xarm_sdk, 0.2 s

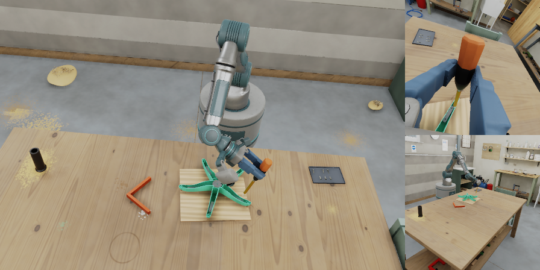R 607 94 221, 24 82 -52, 97 -23 9, 31. Base. Camera 1503 -129 1283, -71 -1 -70, -6 100 6
arm.set_servo_cartesian([607.3, 93.5, 221.4, 170.3, -58.5, 85.0])
arm.set_gripper_position(293)
base.move(0.0, 0.0, 0.0)

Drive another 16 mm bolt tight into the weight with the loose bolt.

arm.set_servo_cartesian([625.4, 46.5, 223.9, 171.3, -63.0, 76.9])
arm.set_gripper_position(206)
base.move(0.0, 0.2, 0.0)
